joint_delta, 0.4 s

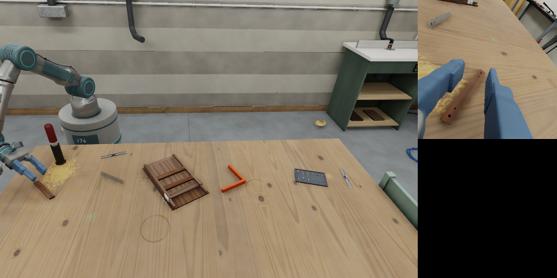R joints 23 44 98 78 63 30, 671 -40 849, 46 75 -48, 89 -43 18, 40. Torso joints 55. Base. Camera 1591 582 1654, -82 10 -56, 10 99 3

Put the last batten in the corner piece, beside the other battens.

R491490575668451535500
